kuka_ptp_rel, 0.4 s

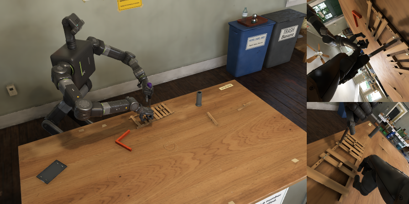R joints 75 41 -91 86 77 -40 -1, 546 -134 803, -1 0 -100, 68 74 0, 3, tips 18 34 106, 18 60 107, 6 43 75, -10 40 66, -21 39 59. L joints 52 34 -64 102 -146 24 121, 578 13 921, 95 -16 -28, 19 98 7, 0, tips 63 -97 79, 21 -29 72, 4 -27 62, -11 -25 57, -29 -45 74. Torso joints 277. Base. Camera 1017 -1469 2001, -24 77 -59, 96 27 -5

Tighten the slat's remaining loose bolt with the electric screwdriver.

R: PTP_REL {A1 0.06, A2 0.02, A3 0.02, A4 0.05, A5 0.01, A6 -0.06, A7 0.02}
R: GRIP(3.4)
L: PTP_REL {A1 -1.38, A2 -0.81, A3 1.77, A4 -0.58, A5 1.76, A6 0.36, A7 -3.22}
L: SET_middle({middle_x 0.3, middle_y 0.5, middle_z -1.0})
